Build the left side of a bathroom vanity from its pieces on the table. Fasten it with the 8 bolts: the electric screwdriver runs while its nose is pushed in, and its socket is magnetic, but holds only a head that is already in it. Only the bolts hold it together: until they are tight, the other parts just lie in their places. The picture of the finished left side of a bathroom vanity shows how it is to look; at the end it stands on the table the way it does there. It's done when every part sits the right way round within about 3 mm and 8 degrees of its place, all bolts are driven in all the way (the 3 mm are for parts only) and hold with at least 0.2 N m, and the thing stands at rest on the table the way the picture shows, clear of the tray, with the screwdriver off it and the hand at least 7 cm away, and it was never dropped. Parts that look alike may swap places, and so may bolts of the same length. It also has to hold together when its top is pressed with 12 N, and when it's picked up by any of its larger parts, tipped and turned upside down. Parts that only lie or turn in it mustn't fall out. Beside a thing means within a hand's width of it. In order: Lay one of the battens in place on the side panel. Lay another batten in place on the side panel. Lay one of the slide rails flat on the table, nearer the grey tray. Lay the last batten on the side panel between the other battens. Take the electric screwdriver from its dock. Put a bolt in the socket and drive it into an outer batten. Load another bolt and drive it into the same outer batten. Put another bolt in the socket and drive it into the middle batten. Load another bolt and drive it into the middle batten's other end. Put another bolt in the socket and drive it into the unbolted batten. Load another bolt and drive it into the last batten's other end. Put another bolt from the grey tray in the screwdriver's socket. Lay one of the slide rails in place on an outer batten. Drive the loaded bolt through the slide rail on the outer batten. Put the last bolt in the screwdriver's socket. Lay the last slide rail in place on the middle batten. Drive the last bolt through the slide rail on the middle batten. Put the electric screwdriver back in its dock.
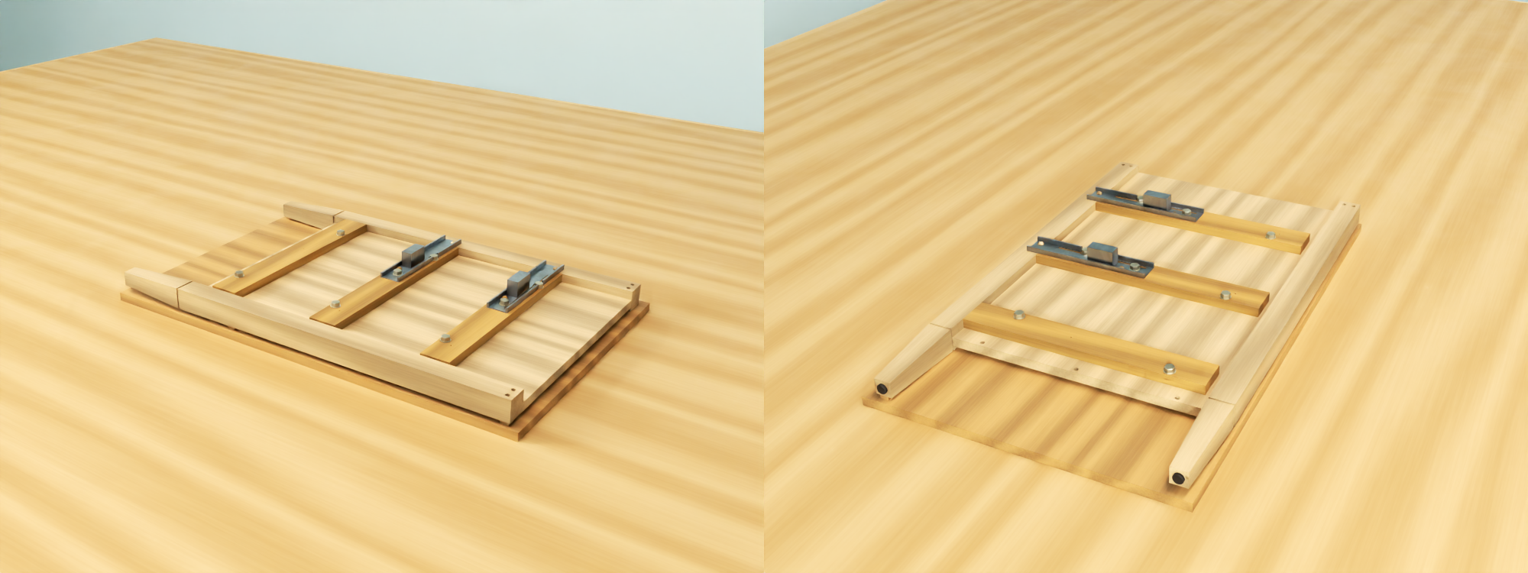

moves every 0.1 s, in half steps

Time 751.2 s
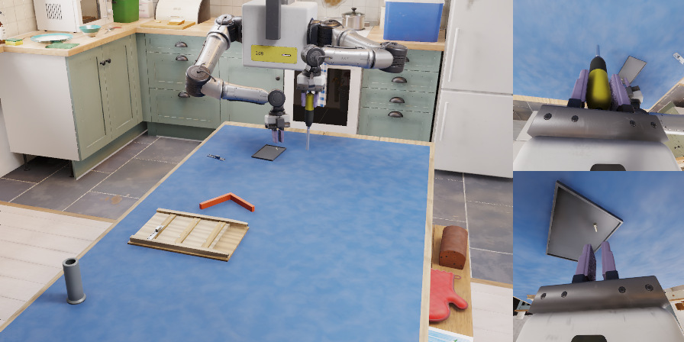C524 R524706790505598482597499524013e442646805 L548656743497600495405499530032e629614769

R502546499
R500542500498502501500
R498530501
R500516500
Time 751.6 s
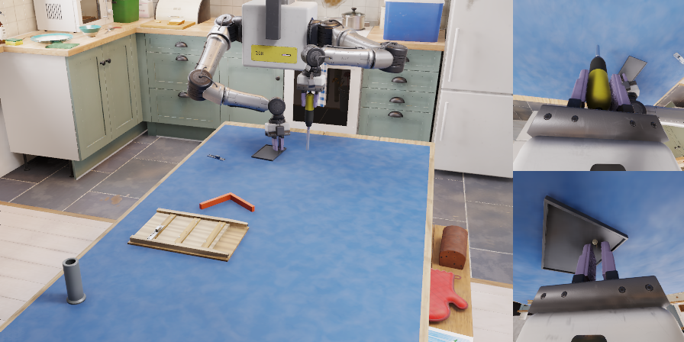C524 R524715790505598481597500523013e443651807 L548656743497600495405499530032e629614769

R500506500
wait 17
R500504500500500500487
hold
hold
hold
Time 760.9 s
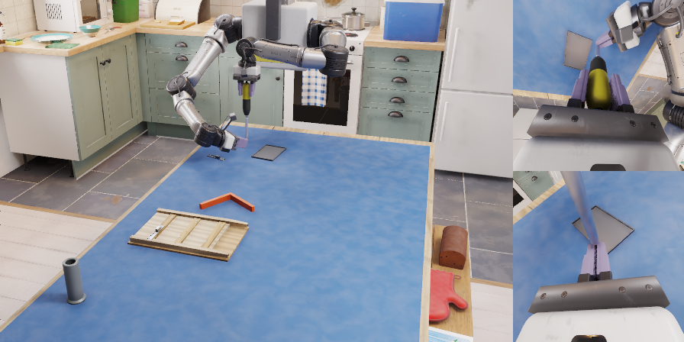C524 R490701773584534542544502410001e422661826 L490654772497600496405499530032e572614756

L499500498
L499500498
L502500499
L503500501
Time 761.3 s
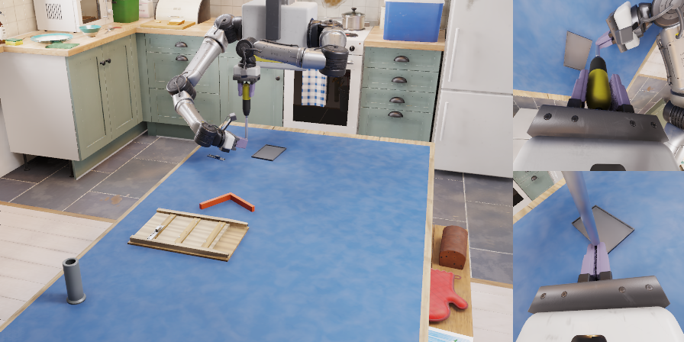C524 R490701773584534542544502410001e422661826 L490655772497600496405499530032e572614756

L502500504
L500500504
L497500503
L497500499
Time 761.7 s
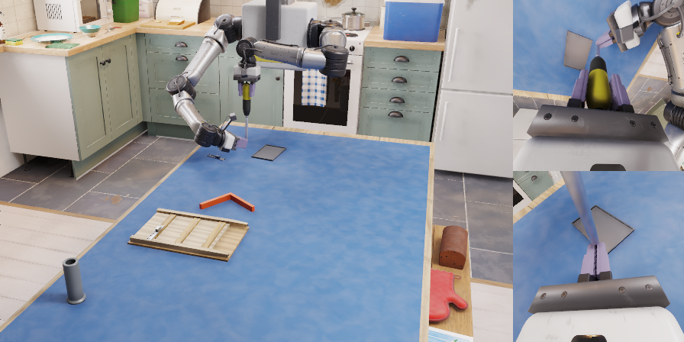C524 R490701773584534542544502410001e422661826 L490655772497600495404499530032e572614756

L498500496
L499500494
hold
R500498500 L500498496
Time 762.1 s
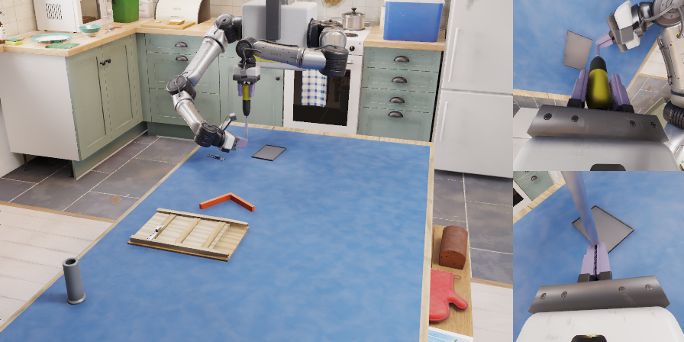C524 R490701773584534542544502410001e422661826 L490655772498600496405499530032e572614756

hold
hold
hold
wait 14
L500500500498504501500
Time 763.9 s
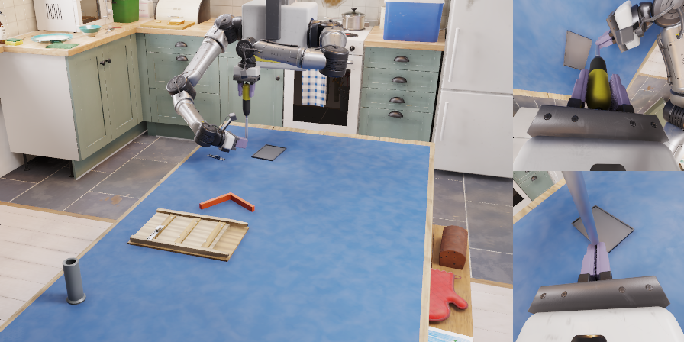C524 R490701773584534542544502410001e422661826 L490655771497600497405498530032e572614756

L499500503498514501500
L500500504497522499500
L499500503498526501500
L498498501498530501500
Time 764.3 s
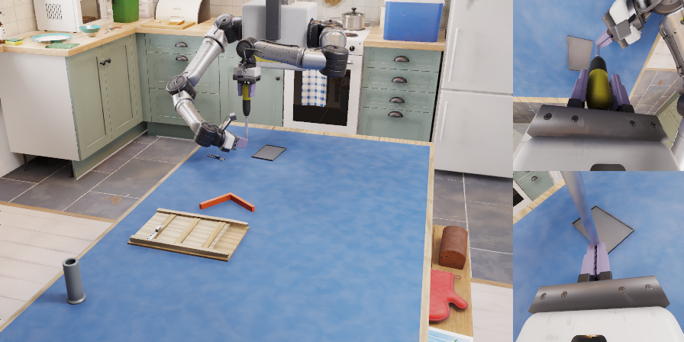C524 R490700773584534542544502410001e422661826 L490655772497600496411499546032e572614756

L497498499500532500500
L497498499500532500500
L498498501500530500500
L500498500500530500500
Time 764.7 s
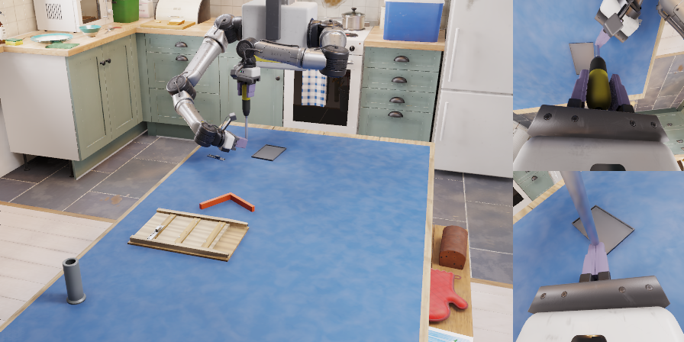C524 R490701773584534542544502410000e422661826 L489655773496600497423499563032e572614756

L500498500498530501500
L500500500500522500500
L500500500500502500500
L500498500500490500500
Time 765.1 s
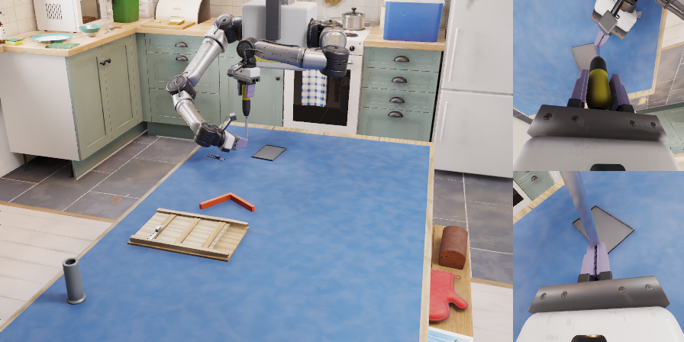C524 R490701773584534542544502410001e422661826 L489655773495600497431499572032e572614756

L500498500500492500500
hold
hold
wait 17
L500496500500494500500
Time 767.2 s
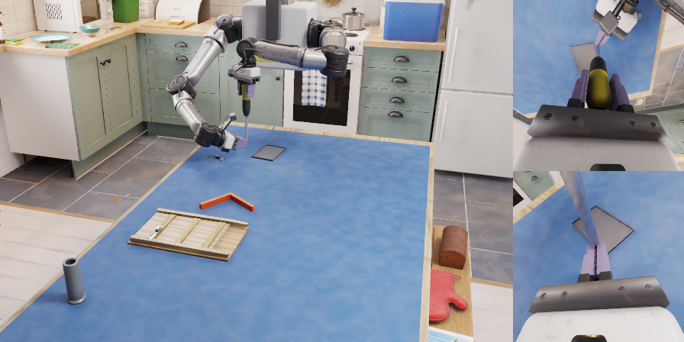C524 R490701773584534542544502410001e422661826 L489655773495600497430499571032e572614756

L500496500500486500500
L500496500500480500500
L500496500500478500500
L502496499500476500500
